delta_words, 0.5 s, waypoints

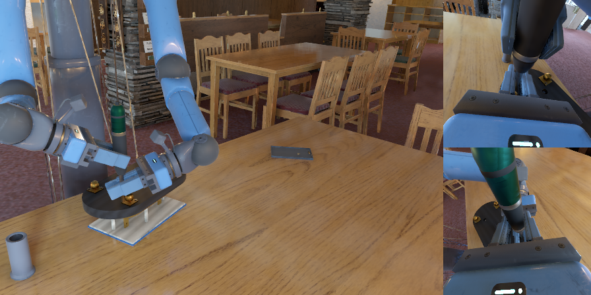R -207 358 792, 78 47 42, 46 4 -89, 30. L -226 435 787, -87 30 -38, -41 -4 91, 14. Base. Camera 573, 1 38 92, 100 -3 0

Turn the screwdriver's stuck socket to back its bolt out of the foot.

R away 3 tipnear 2 close 30 L right 0 tipnear 1 ccw 2 close 14 B500500500
